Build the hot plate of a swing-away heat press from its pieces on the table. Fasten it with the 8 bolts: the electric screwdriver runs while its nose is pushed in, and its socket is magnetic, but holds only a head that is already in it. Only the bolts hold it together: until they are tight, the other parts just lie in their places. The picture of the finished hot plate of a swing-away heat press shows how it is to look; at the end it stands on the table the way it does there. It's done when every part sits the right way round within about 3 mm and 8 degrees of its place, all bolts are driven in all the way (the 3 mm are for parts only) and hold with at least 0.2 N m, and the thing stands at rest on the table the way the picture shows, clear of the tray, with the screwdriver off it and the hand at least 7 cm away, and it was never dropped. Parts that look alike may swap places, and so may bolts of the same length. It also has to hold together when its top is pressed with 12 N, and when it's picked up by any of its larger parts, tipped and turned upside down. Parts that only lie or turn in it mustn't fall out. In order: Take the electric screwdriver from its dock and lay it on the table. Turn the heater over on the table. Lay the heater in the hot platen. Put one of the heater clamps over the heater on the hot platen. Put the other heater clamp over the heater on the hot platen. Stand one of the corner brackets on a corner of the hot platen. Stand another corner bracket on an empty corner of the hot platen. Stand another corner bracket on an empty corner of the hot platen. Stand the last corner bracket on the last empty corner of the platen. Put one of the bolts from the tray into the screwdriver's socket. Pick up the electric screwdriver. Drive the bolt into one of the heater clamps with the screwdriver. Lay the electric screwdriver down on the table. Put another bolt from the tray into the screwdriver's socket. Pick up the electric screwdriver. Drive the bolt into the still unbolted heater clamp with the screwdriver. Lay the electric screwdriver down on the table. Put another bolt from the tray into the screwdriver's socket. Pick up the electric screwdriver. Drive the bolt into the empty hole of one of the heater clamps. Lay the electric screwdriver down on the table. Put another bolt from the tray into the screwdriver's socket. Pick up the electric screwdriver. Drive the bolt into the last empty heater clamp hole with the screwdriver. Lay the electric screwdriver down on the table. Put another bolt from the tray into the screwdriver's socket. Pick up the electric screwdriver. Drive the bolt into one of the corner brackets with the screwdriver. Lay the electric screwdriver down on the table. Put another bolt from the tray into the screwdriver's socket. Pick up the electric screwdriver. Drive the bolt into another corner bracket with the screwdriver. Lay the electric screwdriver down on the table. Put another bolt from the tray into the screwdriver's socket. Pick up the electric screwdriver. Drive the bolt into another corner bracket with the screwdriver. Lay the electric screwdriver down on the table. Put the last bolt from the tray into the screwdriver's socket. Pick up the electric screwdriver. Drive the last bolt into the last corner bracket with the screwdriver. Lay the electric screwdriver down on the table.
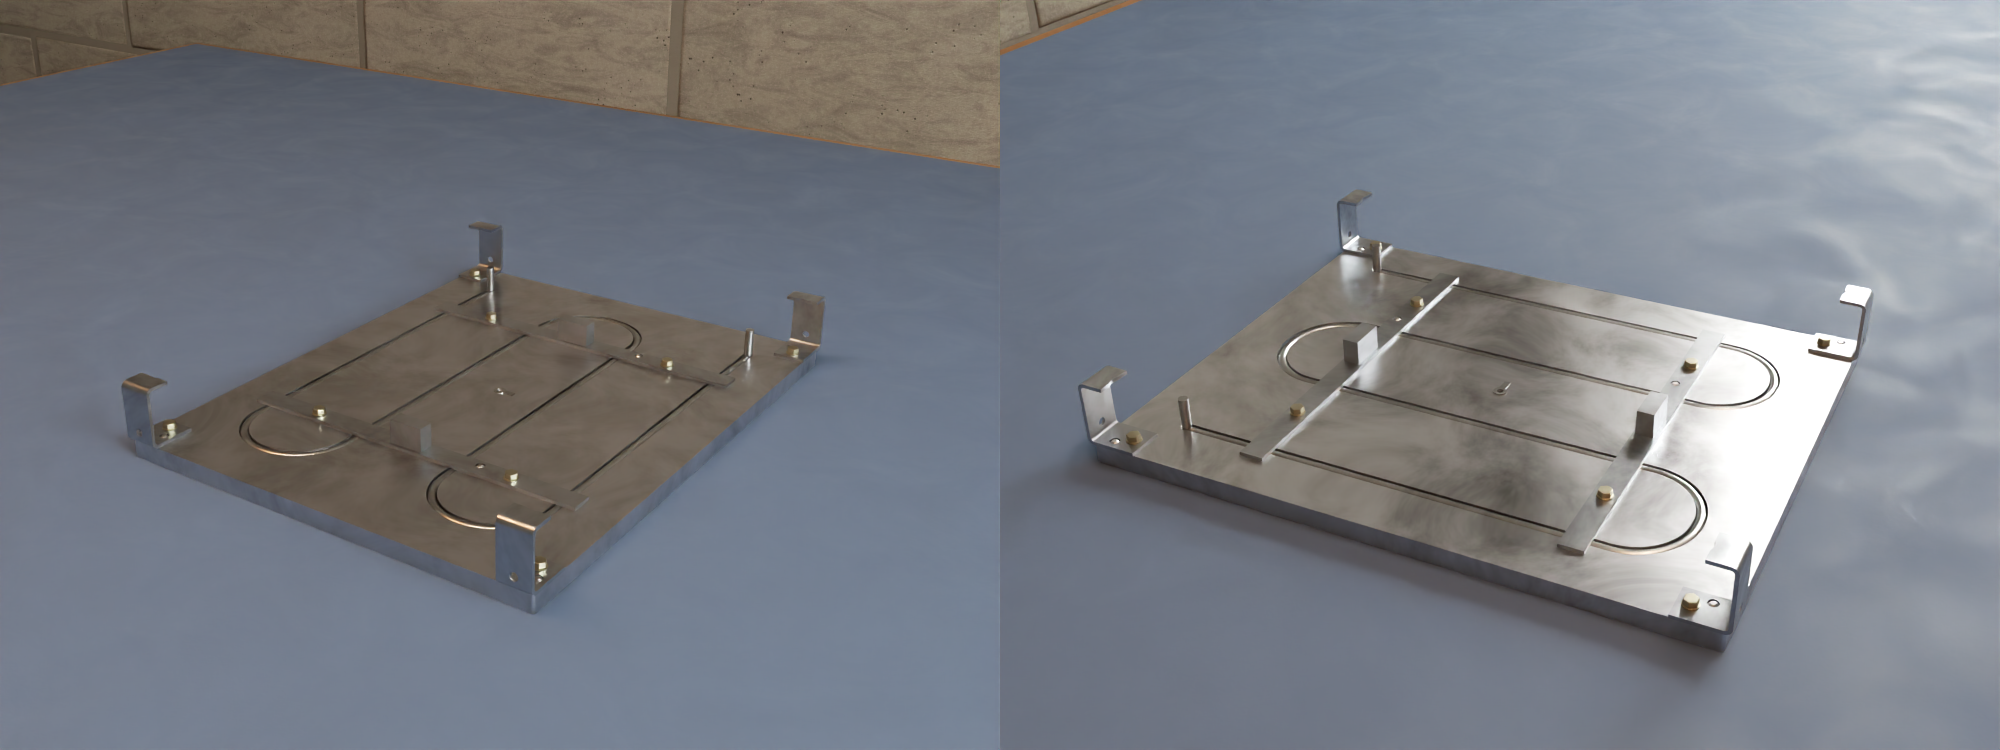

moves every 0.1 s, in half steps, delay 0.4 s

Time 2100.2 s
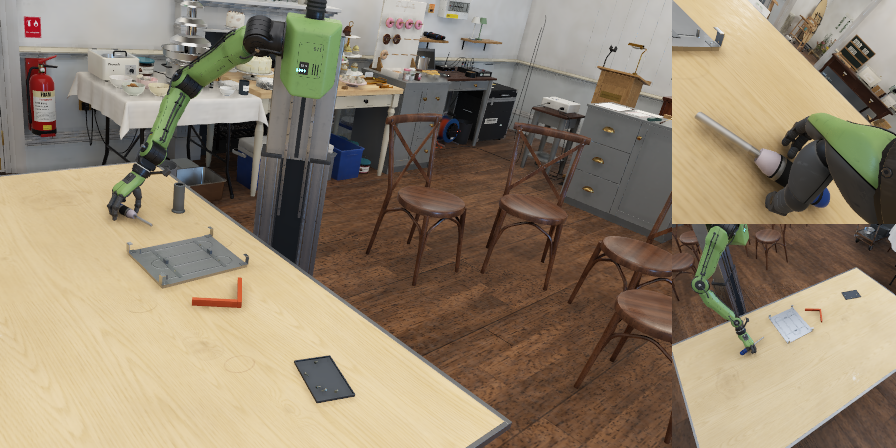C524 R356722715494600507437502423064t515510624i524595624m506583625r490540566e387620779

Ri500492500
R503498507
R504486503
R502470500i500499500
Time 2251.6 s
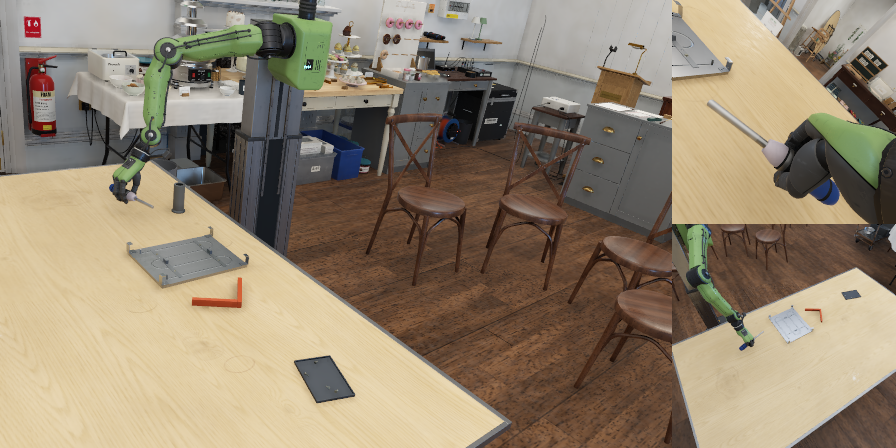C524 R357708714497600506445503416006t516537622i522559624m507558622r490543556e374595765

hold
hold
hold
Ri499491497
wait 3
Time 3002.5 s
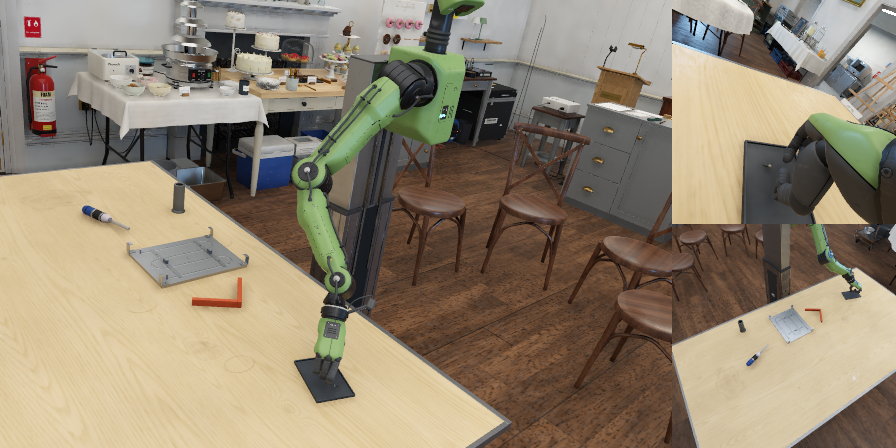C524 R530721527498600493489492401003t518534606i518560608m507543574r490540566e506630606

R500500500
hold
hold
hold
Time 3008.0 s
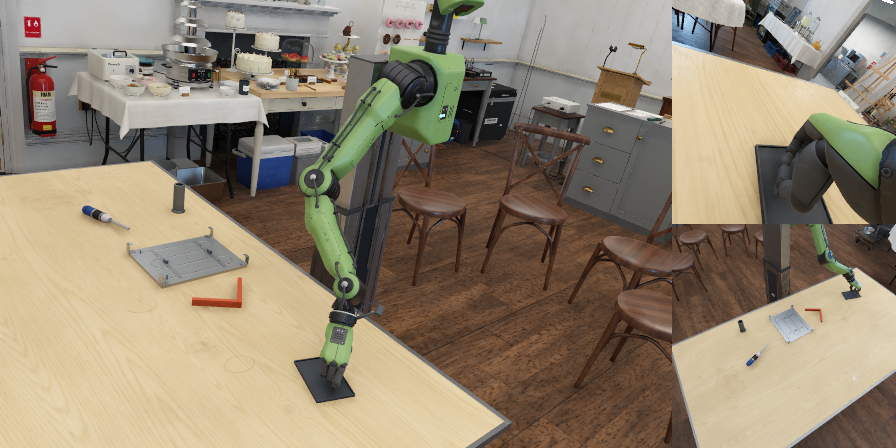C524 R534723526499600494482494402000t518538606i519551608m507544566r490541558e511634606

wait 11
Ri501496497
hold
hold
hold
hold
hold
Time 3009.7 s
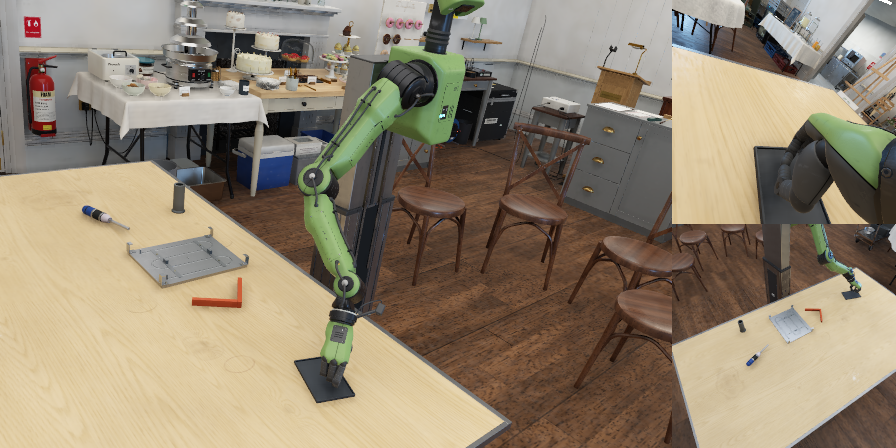C524 R534722526499600494481494402000t518538606i519551608m507545564r490542557e510633606

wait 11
Rt501503499
hold
hold
hold
hold
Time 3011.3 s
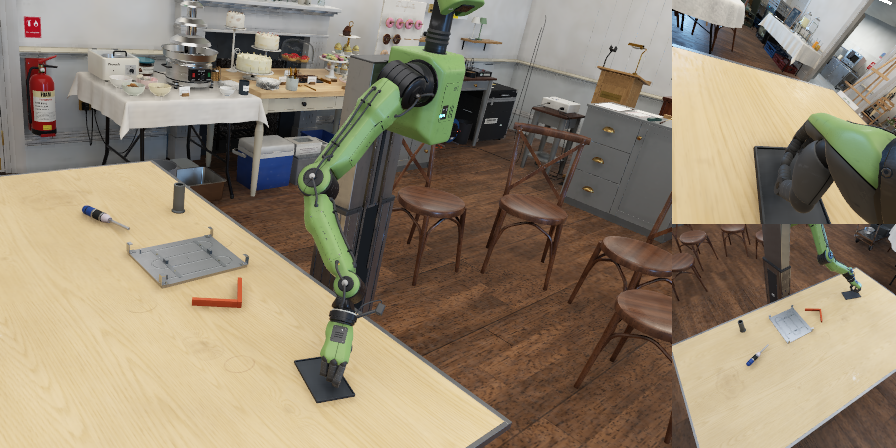C524 R534722526499600494481494402000t518538606i519551608m507545564r490542557e510633606

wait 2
R500498500
R500484500
R498470500498500502500
R497460506497494506500
R493458515498488510500
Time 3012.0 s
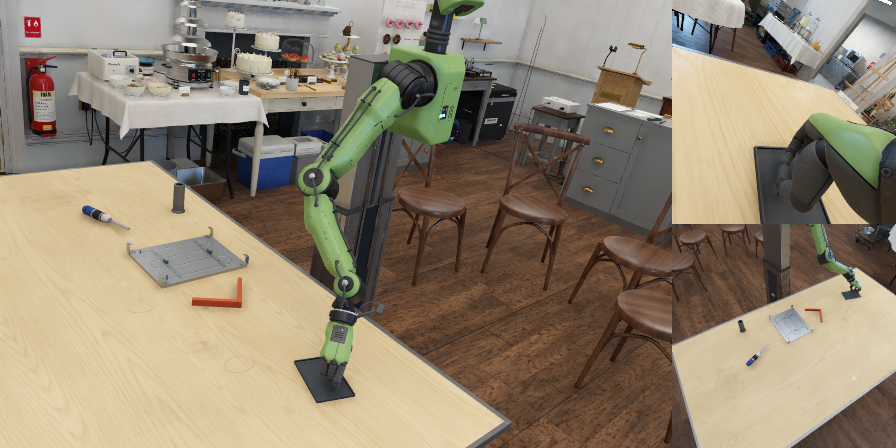C524 R534722526499600494481494402000t518538606i519551608m507545564r490542557e510633606

R490464521500484514500
R490474521502482514500
R494488513502488511500
hold
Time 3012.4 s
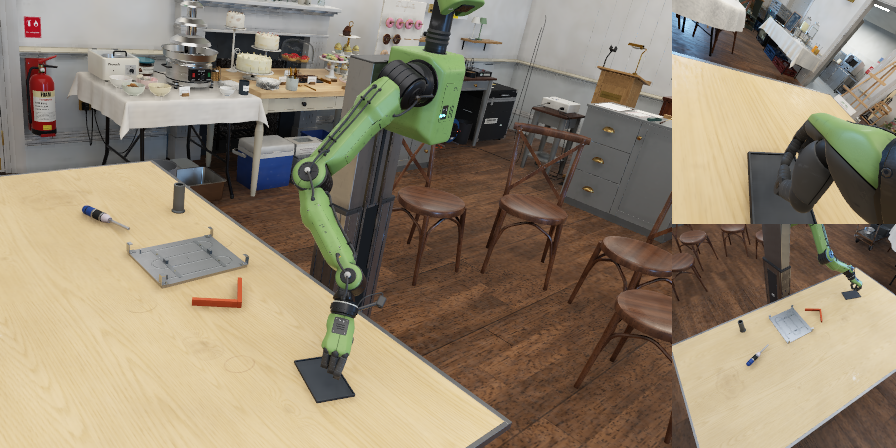C524 R533716527496600492484492402000t518538606i519551608m507545564r490542557e506630606

hold
hold
hold
hold
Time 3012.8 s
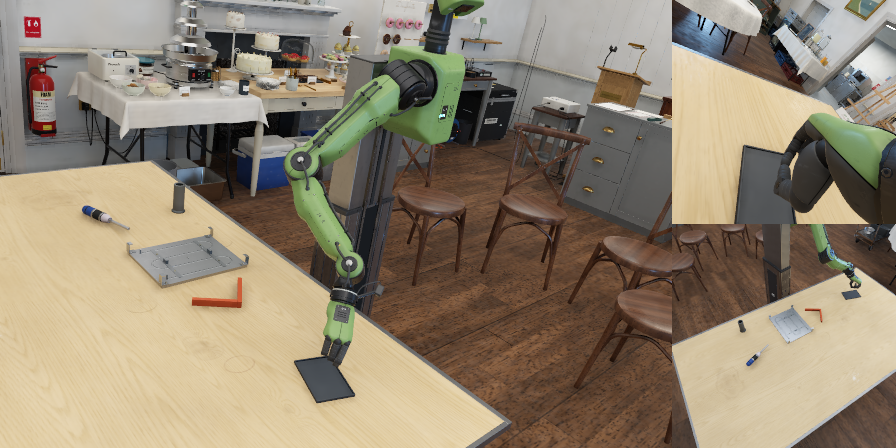C524 R531711530489599493494492400000t518538606i519551608m507545564r490542557e500624606

B497500499
B491500498
R494498501t500503499 B482500496
R489498504 B474500493
R485498506500502500500 B467500491
R485498506 B461500489
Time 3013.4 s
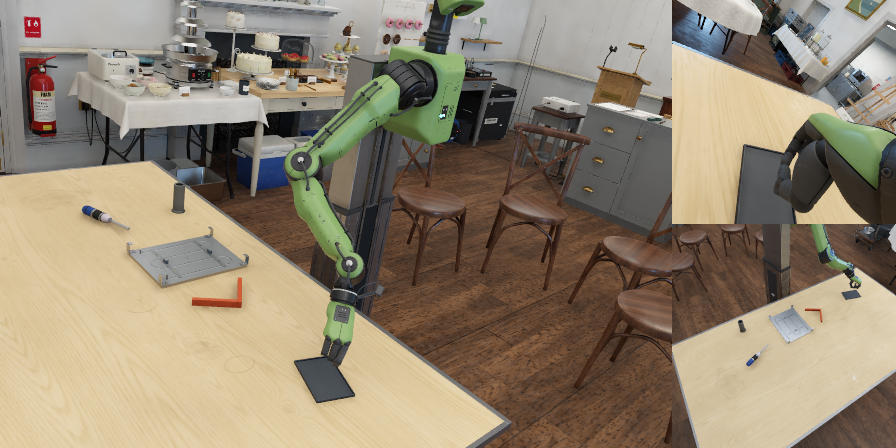C524 R531711530489599493494492400000t518538606i519551608m507545564r490542557e499624606

R487498504500502500500 B454501488
R491498503 B448501486
R491498505 B442501486
R493498503i501495497 B438501486
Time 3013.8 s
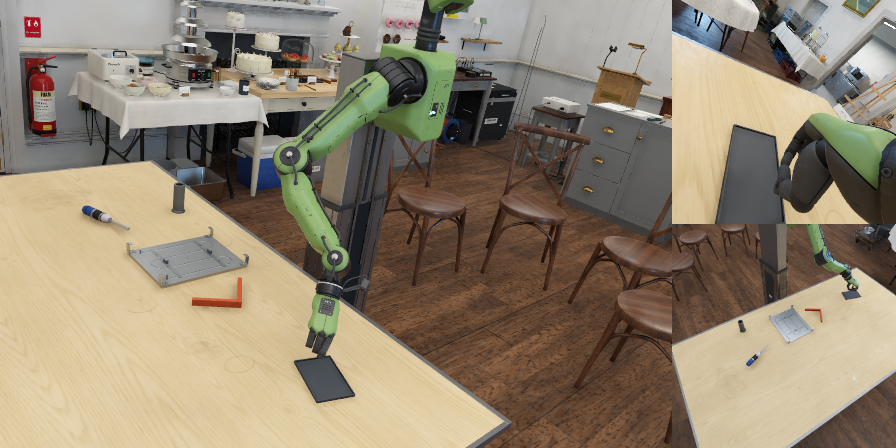C524 R520711537488599493492492401000t518538606i519551608m507545564r490542557e490623613

R495500503500502500500 B434501484
R496500501 B430501483
R494500501 B428501482
R493498503 B426501482
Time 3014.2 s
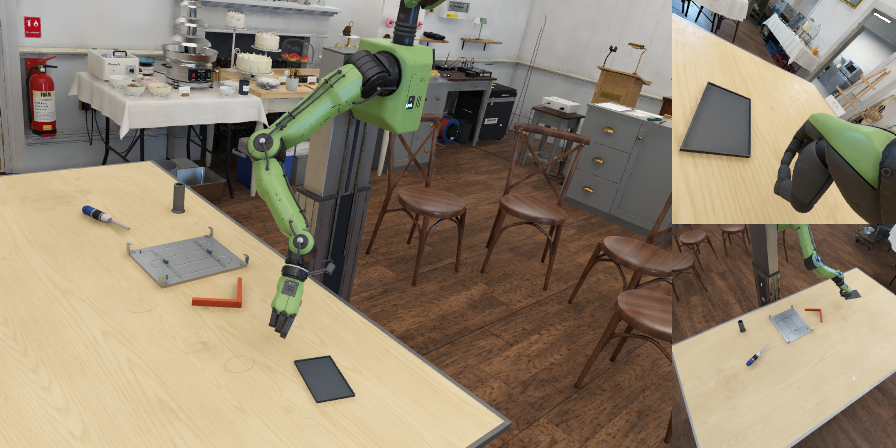C524 R497711554488599494488492401000t518538606i519551608m507545564r490542557e471622630

R495498503 B425501482
R500498502500502500500 B424501481
B425502481
R500500500 B427501482
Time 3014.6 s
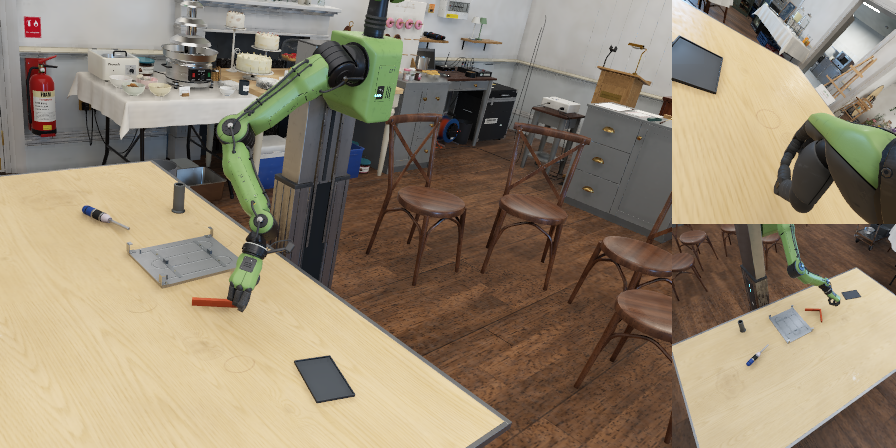C524 R468711577488599494482492402000t518538606i519551608m507545564r490542557e447622654

R502500498 B429501484
R507500497500498500500 B433501484
R504500499 B436501483
R504500499 B441501486
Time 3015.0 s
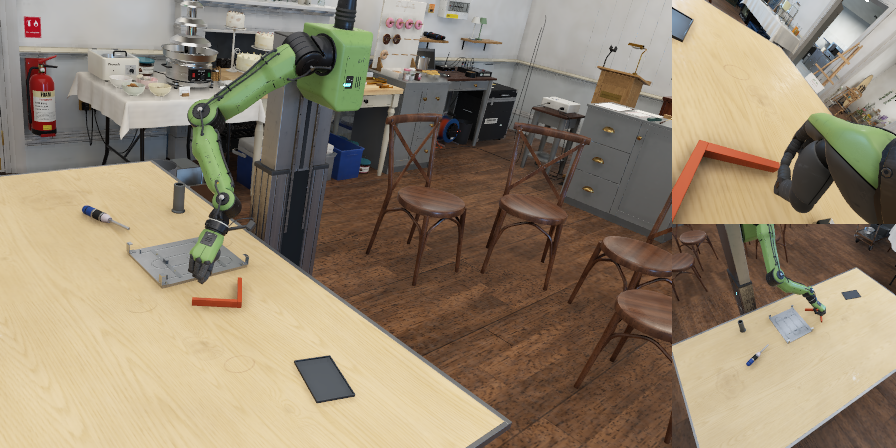C524 R438711604487599495476492403000t518538606i519551608m507545564r490542557e421621682

R506500499 B446501487
R509500497 B451501488
R509500495500498500500 B457501490
R509500495 B465501493
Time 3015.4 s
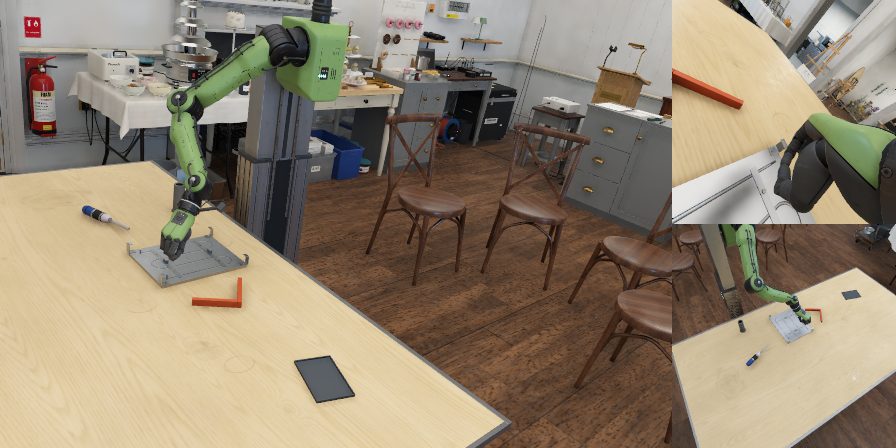C524 R414711629487599496472492404000t518538606i519551608m507545564r490542557e401622708

R511500494500498500500 B472500495
R514500492 B479500497
R514500492 B487500497
B495500496
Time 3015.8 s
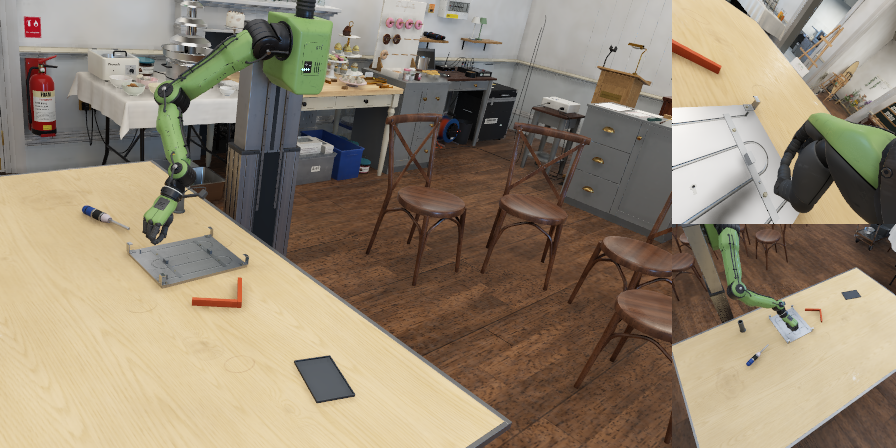C524 R397711648487599496469492405000t518538606i519551608m507545564r490542557e386622728

R498502502 B499500488
R478502510502504500500 B500500471
R451500526502510500500 B500500453
R436498540500512498500 B500500443
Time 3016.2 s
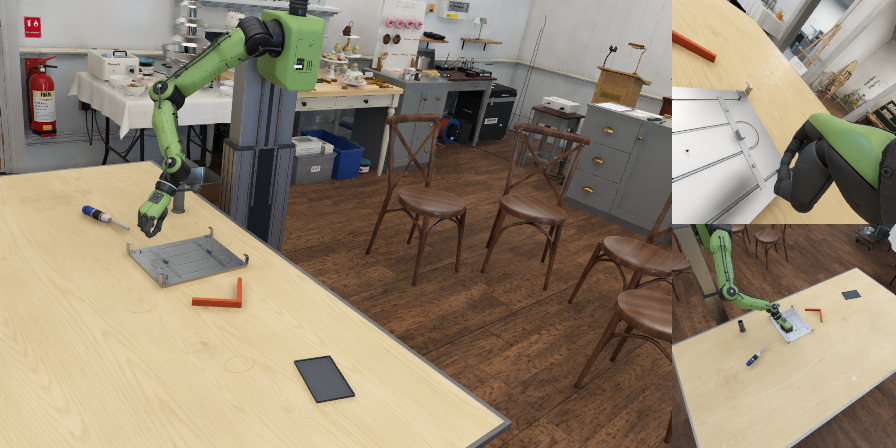C524 R392711656487599496469492405000t518538606i519551608m507545564r490542557e381623737

R445498537500510498500 B500500443
B500500452
R512498492500498502500 B501500469
R543500465500492502500
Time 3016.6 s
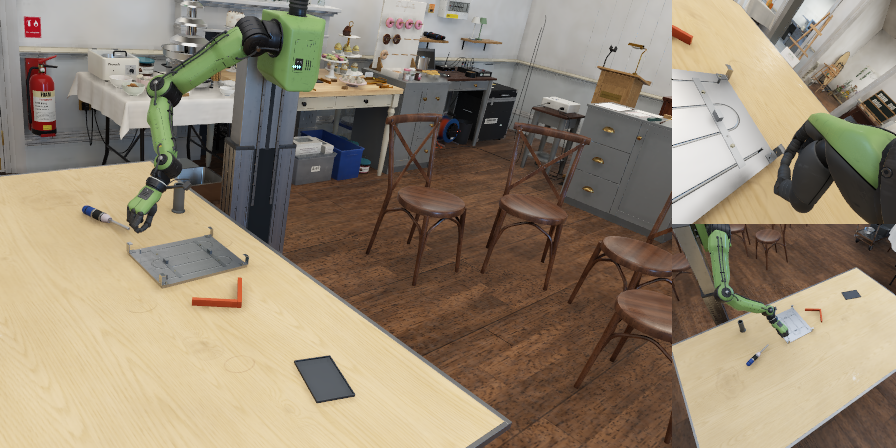C524 R378711664487599498459492409000t518538606i519551608m507545564r490542557e375621744

R557500449500488502500
R553500454500488502500
R533500473500492500500
R516500489
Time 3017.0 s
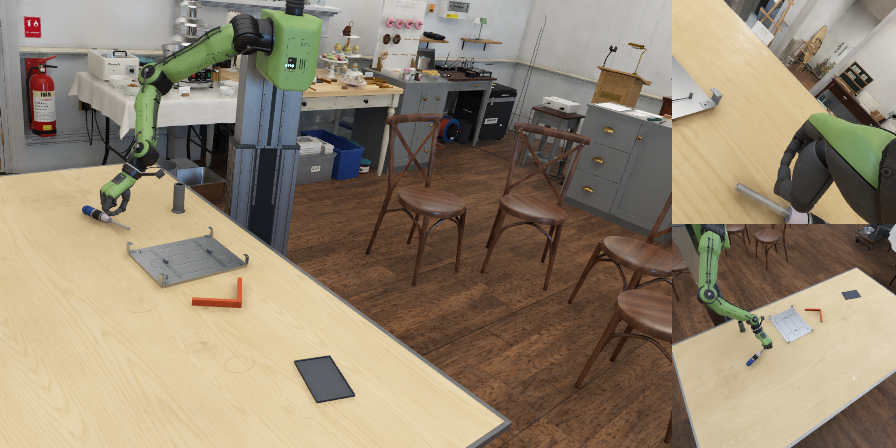C524 R356711683487599500444493418000t518538606i519551608m507545564r490542557e366617759

hold
hold
hold
hold
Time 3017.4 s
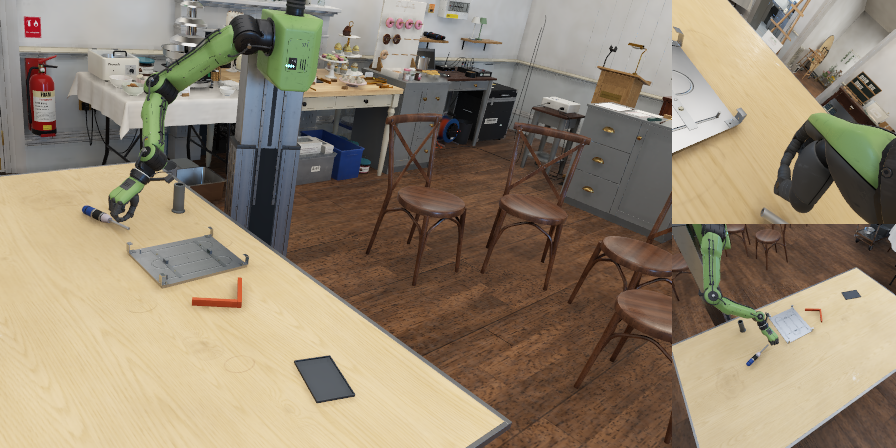C524 R365711674486599499450492414000t518538606i519551608m507545564r490542557e371624756

hold
hold
hold
hold
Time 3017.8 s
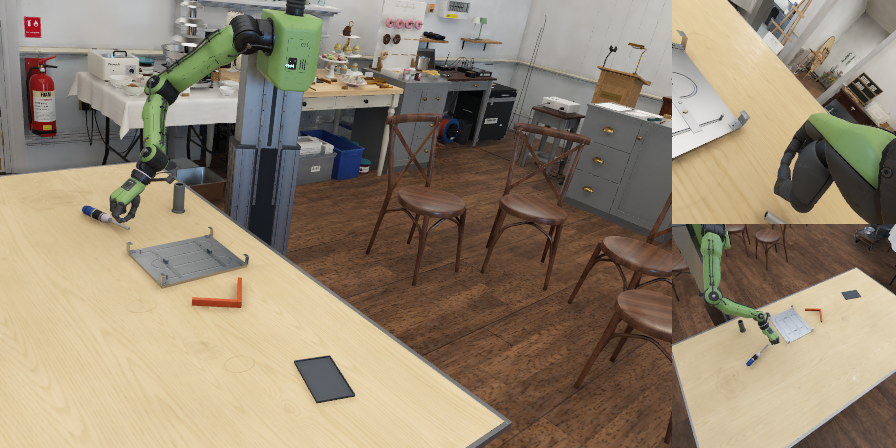C524 R366711674487599499450492414000t518538606i519551608m507545564r490542557e371624756

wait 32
R502500500
R505506505
R508512512502500498500
R513522520505500497500
R518530527505502497500
R518532527507502497500
R516528525507502497500
